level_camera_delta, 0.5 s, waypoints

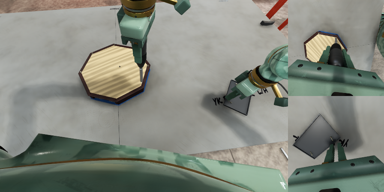R 356 443 210, -6 100 1, -84 -4 -53, 12. L -10 265 265, 0 100 0, -29 0 -96, 36. Base. Camera 487, 0 90 43, 100 0 0

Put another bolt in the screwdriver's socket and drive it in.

R512506497500482493500 L499500500500500500478 B500500500
